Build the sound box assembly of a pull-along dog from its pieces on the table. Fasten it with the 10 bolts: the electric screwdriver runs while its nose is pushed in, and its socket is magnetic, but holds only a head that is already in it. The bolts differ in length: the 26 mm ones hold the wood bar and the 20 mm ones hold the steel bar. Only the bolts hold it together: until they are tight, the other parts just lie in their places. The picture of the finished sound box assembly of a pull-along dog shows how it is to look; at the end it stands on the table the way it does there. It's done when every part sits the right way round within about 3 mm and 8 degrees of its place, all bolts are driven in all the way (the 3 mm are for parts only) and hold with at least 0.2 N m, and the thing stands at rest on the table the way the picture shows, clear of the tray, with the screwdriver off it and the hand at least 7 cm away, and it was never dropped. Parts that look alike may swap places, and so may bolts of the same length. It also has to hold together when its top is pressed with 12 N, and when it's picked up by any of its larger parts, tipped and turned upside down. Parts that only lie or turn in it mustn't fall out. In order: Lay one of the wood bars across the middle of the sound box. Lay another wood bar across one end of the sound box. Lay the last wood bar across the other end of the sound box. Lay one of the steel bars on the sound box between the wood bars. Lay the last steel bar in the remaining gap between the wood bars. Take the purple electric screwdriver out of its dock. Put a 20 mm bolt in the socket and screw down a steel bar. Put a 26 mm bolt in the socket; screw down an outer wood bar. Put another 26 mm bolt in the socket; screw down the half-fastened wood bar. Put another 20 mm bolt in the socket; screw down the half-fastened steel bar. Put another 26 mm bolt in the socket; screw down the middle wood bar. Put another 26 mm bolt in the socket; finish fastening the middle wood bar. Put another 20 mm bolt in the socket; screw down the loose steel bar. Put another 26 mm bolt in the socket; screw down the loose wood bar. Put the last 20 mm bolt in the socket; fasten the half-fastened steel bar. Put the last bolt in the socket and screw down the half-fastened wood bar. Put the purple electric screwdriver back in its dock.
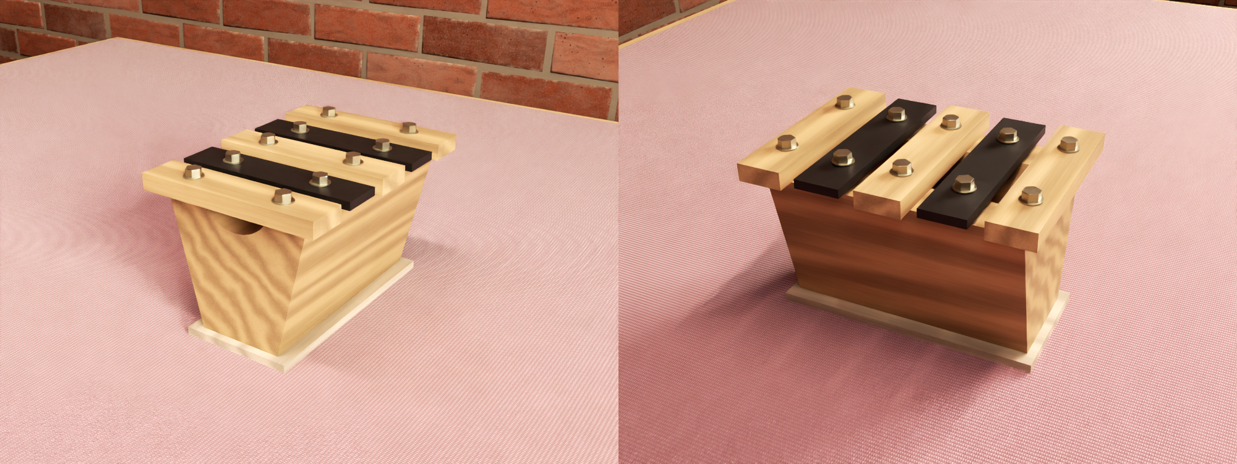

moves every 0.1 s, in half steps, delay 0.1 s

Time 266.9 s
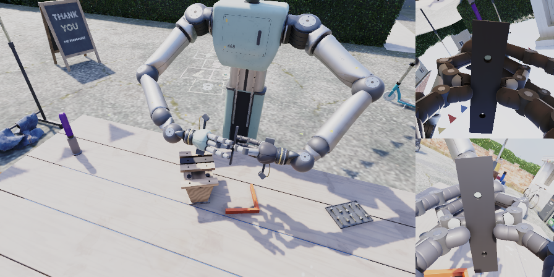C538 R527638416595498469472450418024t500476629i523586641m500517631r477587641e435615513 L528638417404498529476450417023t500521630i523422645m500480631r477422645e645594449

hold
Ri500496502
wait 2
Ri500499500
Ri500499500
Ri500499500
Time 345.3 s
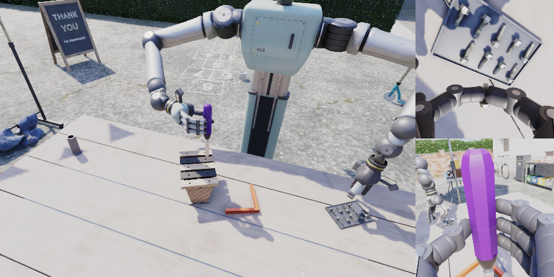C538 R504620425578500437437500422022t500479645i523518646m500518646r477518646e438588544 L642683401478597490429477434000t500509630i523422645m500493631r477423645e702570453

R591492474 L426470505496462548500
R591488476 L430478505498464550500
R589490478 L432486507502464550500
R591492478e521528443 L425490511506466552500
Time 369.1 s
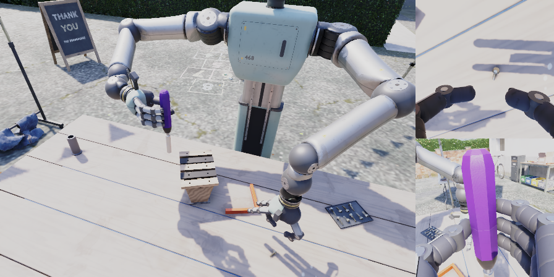C538 R471597402577502437437500423021t500479645i523518646m500518646r477518646e420571526 L562678359500600501566500425027t500529628i523397629m500484631r477398629e622572388

L493518470t500493501m500504500
L495516472t500491500
L497514476t500490500
L499510480
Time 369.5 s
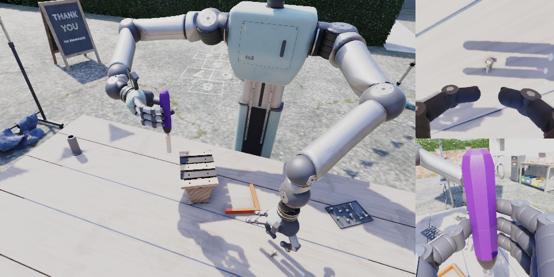C538 R471597402577502437437500423021t500479645i523518646m500518646r477518646e420571526 L560682352500600501566500425016t500522629i523397629m500489631r477398629e615575389

Rm500483494 L500506490t500496497i500502501m500509495r500502502
L502502496t500491493i500504504m500518488r500506505
Lt500487490i500506505m500523483
L502498500t500489494i500506505m500513491r500506505
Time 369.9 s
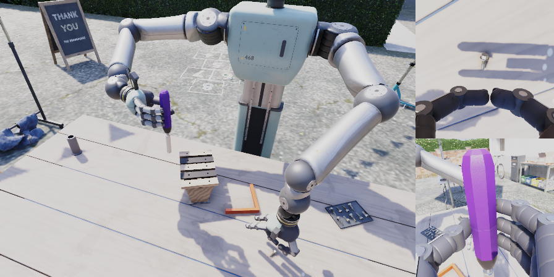C538 R471597402577502437437500423021t500479645i523518646m500518646r477518646e420571526 L560684350500600501566500425000t500514626i523400631m500499624r477401632e612576389

Lt500499503i500497497m500490506r500495496
hold
Lt500500503
hold
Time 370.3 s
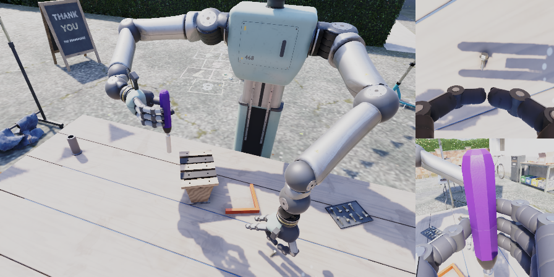C538 R471597402577502437437500423021t500479645i523518646m500518646r477518646e420571526 L560684350500600500566500425002t500512628i523399630m500492629r477398630e612576389

hold
hold
hold
hold
hold
hold
hold
hold
hold
hold
hold
hold
Rm500482493
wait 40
L504500502
L502512502502502502500
L500526504504506504500
L498540506506508506500
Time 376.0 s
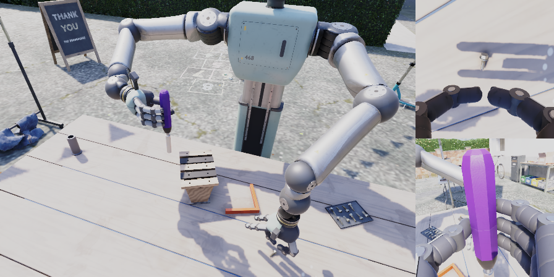C538 R471597402577502437437500423021t500479645i523518646m500518646r477518646e420571526 L560685350500600501565501424005t500512629i523398629m500490630r477397629e612577389

L498548506508510506500
L500544506506508506500
L500532504502506504500
L502520502
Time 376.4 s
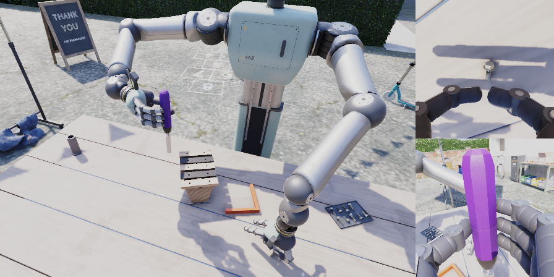C538 R471597402577502437437500423021t500479645i523518646m500518646r477518646e420571526 L558694351496600506560508420005t500512629i523398629m500490630r477397629e608583391

L502508502500500502500
hold
L504500502
hold
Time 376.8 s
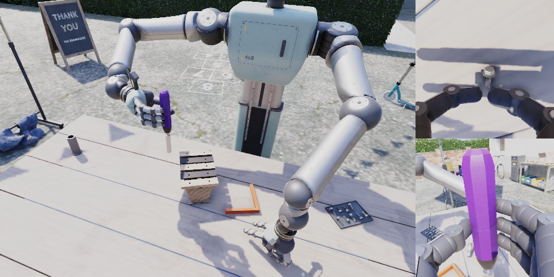C538 R471597402577502437437500423021t500479645i523518646m500518646r477518646e420571526 L559697351495600506559508420005t500512629i523398629m500490630r477397629e607585392

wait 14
L506502504
L506504504
L506506506
L506508504500500498500
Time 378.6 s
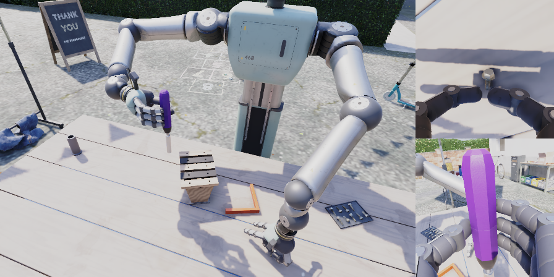C538 R471597402577502437437500423021t500479645i523518646m500518646r477518646e420571526 L559698351494600506559508420005t500512629i523398629m500490630r477397629e607586392

L504512504
L500510502
L502508502
L504506502
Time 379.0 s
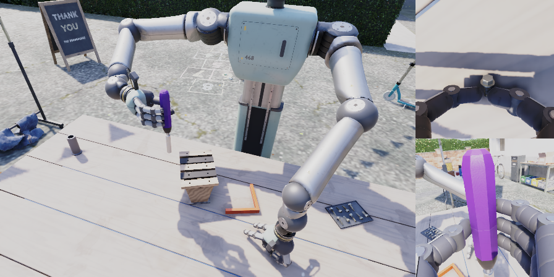C538 R471597402577502437437500423021t500479645i523518646m500518646r477518646e420571526 L559701351495600507559508420005t500512629i523398629m500490630r477397629e605588392

hold
L504500502
Lt500499500
Lt500495500m500504500
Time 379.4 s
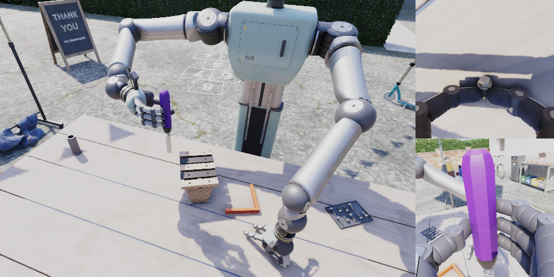C538 R471597402577502437437500423021t500479645i523518646m500518646r477518646e420571526 L559702351495600506559508420004t500512629i523398629m500490630r477397629e605588393

hold
Lm500500501
Lt500499499i500501501m500505497r500501501
Li500503503r500502502
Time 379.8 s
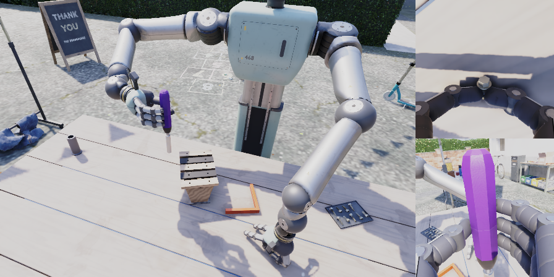C538 R471597402577502437437500423021t500479645i523518646m500518646r477518646e420571526 L559702351495600506559508420001t500509629i523398629m500490631r477397629e605588393

Lt500498498m500507496
L502496502i500504504m500506497r500502502
L504490502
L504482502i500502501
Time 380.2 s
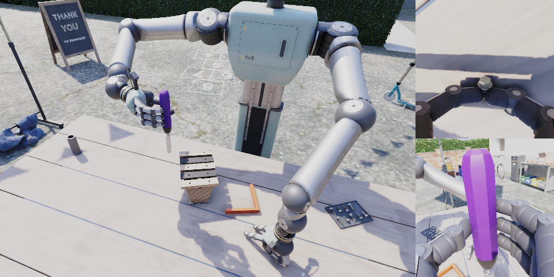C538 R471597402577502437437500423021t500479645i523518646m500518646r477518646e420571526 L559702351496600507559508420000t500509628i523400632m500492630r477399631e605588393

L504476502t500497498i500500499m500506497r500501501
L502472502t500496498i500499499r500502501e502480494
L502470500i500498498m500507496
L502474502t500495497m500508495r500501501
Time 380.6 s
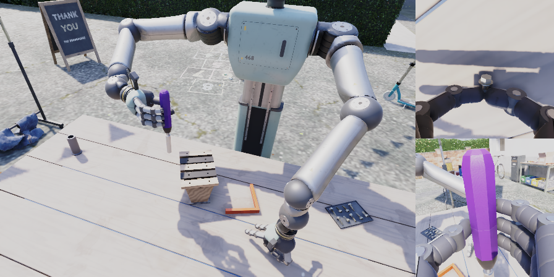C538 R471597402577502437437500423021t500479645i523518646m500518646r477518646e420571526 L559697351495600506559508420000t500509628i523405636m500492630r477401633e608585391

L502478502i500498498m500509495r500504503
L502486502t500494496m500510494r500505504
Lr500503502
Lt500493496i500496497m500511493r500503502
